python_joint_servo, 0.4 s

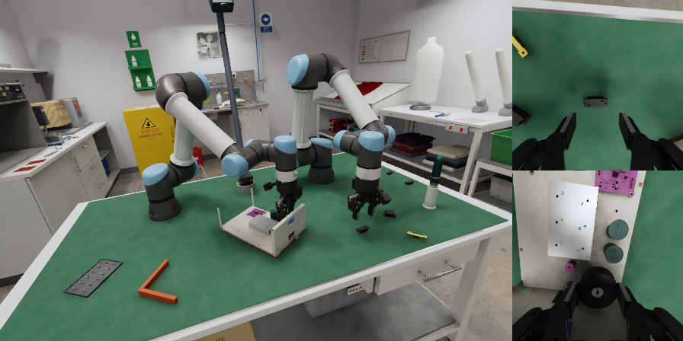R joints 40 24 102 125 90 -1, 428 58 845, -1 0 -100, -64 77 0, 54. L joints -3 10 120 131 90 1, 538 310 844, -1 0 -100, 6 -100 0, 61. Camera 1167 -251 1360, -89 24 -38, 29 95 -8
right.servo_j([0.689, 0.410, 1.778, 2.181, 1.568, -0.010])
right.gripper.move(0.054)
left.servo_j([-0.053, 0.181, 2.102, 2.278, 1.566, 0.011])
left.gripper.move(0.061)

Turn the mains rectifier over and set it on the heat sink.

right.servo_j([0.688, 0.437, 1.807, 2.242, 1.569, -0.011])
right.gripper.move(0.045)
left.servo_j([-0.060, 0.228, 2.130, 2.358, 1.569, 0.015])
